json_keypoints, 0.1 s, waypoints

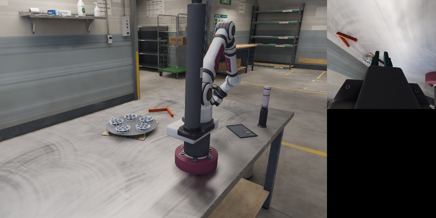R 177 -305 84, 59 28 -76, -73 58 -35, 13. Camera -425 704 510, 61 -72 -33, -77 -64 -1
{"arm": {"points": [106.9, -338.1, 175.1, 189.4, -314.5, 89.5, 165.1, -295.1, 78.0]}}

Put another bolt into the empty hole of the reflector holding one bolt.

{"arm": {"points": [23.1, -356.5, 186.8, 72.0, -357.4, 76.0, 45.7, -338.6, 69.1]}}
